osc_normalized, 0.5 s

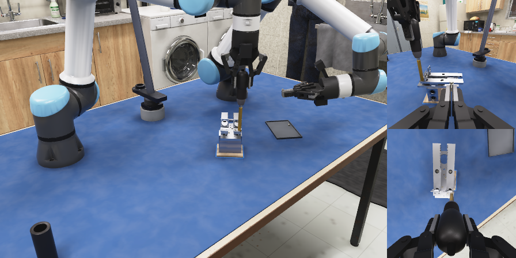R 467 11 267, -3 2 -100, 71 71 -1, 35. L 508 207 188, -70 -70 -14, -71 70 0, 2. Camera 1119 -760 592, -68 59 -44, 66 75 -1

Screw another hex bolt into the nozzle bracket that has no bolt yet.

[0.000, 0.000, 0.000, 0.000, 0.000, 0.000, 1.00, 0.000, 0.000, 0.000, 0.000, 0.000, 0.000, 1.00]
